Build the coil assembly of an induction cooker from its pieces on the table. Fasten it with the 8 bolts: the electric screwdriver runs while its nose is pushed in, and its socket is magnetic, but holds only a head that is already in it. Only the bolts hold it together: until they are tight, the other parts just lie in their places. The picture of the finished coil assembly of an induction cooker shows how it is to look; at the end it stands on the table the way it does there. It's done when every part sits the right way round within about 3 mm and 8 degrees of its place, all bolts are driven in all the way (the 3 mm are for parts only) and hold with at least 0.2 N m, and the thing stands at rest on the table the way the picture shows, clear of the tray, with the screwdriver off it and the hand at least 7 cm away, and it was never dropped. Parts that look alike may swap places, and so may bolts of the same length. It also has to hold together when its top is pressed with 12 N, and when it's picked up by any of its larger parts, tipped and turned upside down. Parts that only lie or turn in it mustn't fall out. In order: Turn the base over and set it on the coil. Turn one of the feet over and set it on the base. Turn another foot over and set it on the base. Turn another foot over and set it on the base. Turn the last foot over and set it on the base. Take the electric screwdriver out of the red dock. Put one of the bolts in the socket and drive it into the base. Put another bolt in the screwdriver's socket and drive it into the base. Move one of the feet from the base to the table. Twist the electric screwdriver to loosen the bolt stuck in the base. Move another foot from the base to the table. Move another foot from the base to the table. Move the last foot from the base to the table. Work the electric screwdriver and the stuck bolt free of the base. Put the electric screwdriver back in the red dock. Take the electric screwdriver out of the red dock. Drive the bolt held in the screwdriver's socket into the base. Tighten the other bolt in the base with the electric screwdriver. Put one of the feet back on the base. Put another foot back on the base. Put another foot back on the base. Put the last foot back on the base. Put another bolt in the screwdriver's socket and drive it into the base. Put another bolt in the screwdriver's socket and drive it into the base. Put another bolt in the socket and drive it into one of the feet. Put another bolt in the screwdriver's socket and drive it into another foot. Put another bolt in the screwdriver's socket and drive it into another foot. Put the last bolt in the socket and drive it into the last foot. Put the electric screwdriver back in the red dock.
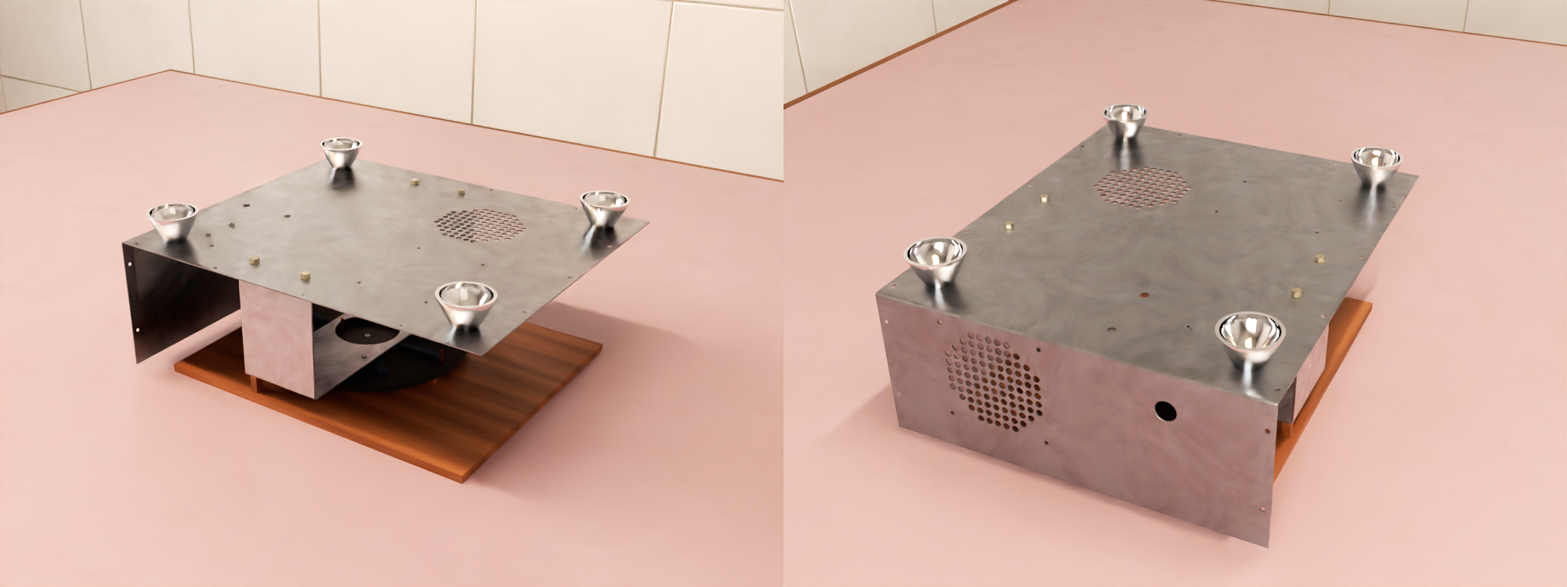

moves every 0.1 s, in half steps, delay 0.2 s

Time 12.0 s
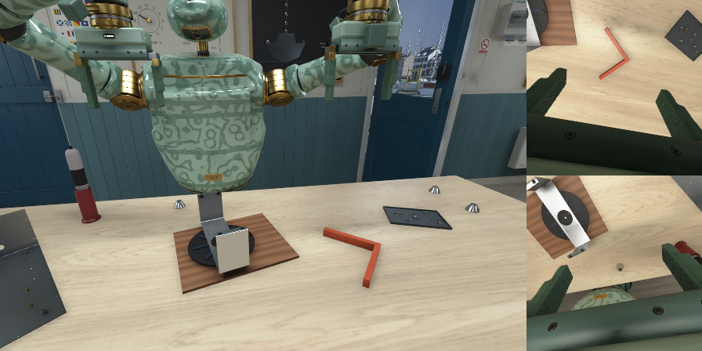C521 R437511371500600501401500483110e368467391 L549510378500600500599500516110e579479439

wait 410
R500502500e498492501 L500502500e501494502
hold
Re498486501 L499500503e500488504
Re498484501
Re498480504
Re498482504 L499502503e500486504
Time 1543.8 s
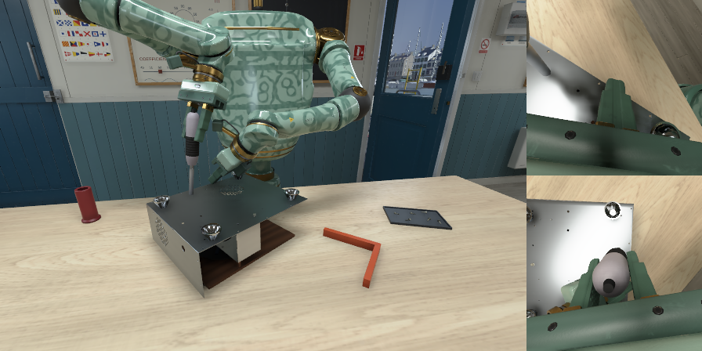C521 R460531391473591470415492552031e407457402 L465564407434569529542501591000e564516426

hold
R517508497502498503500
hold
hold
hold
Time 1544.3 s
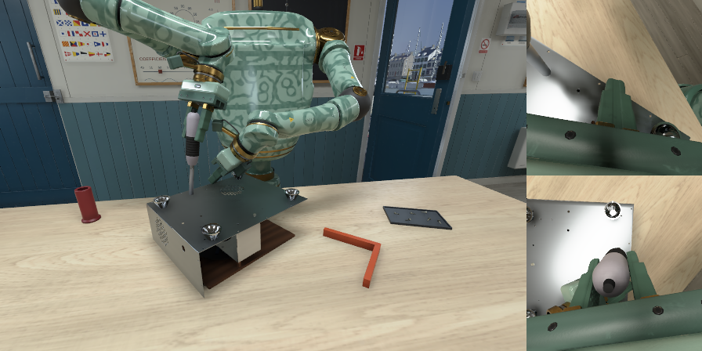C521 R460531391473591469415493552031e407457402 L465564407434569529541501591000e564516426

hold
hold
hold
hold
R515508498
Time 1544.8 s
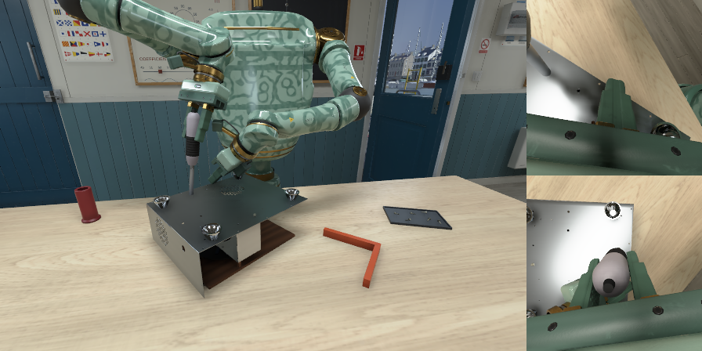C521 R460531391473591469415493552031e407457402 L465564407434569529541501591000e564516426

hold
hold
hold
hold
hold
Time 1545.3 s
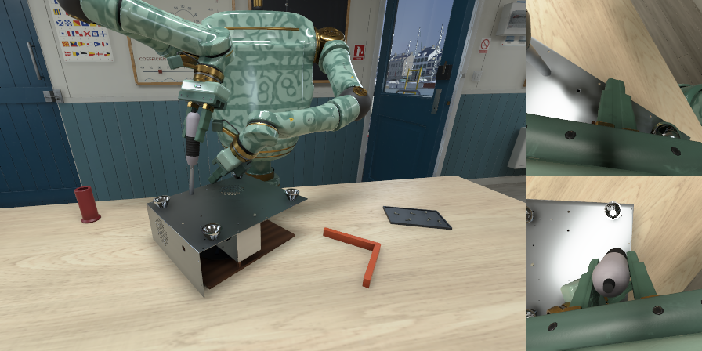C521 R460531391473591469415493552031e407457402 L465564407434569529541501591000e564516426

hold
hold
hold
hold
hold
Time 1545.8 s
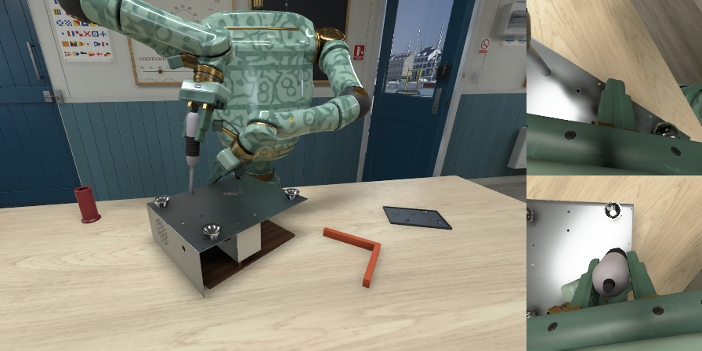C521 R460531391473591469415493552031e407457402 L465564407434569529541501591000e564516426

hold
hold
hold
hold
hold
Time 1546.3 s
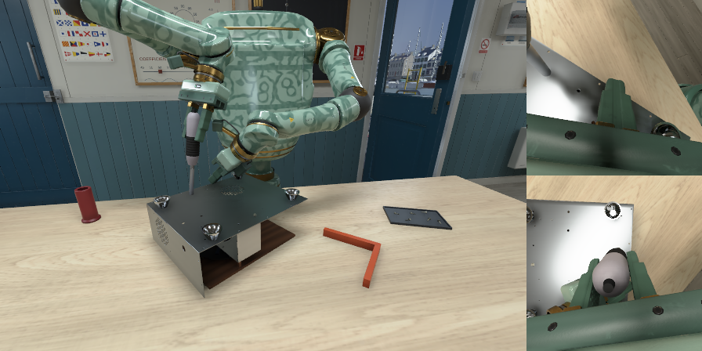C521 R460531391473591469415493552031e407457402 L465564407434569529541501591000e564516426

hold
L508528502
hold
hold
hold
